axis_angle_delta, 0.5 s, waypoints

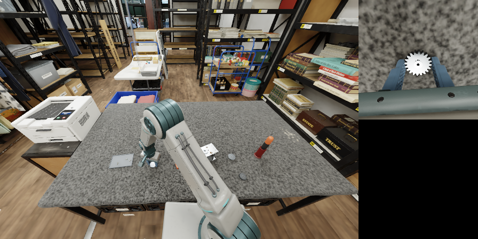R 409 341 17, 0 0 -100, 22 98 0, 43. Base. Camera 8 153 764, 75 2 -66, 3 -100 0

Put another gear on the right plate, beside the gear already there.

position: 0.1 -0.9 3.5; rotation: -0.04 0.02 1.00 1.5; gripper: 3.3
base: 0.0 0.0 0.0
